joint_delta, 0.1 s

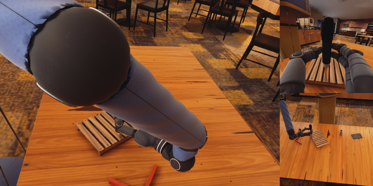R joints 69 61 -116 73 -50 91 84, 571 -432 177, -26 96 0, 96 26 1, 23, tips 0 -22 176, 15 23 178, -15 24 178. Torso joints 860. Base. Camera 274 -962 708, 46 67 -58, 86 -50 10

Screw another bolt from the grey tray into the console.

R501491501490498504504485t500523490i500481493m500481493 B500500500
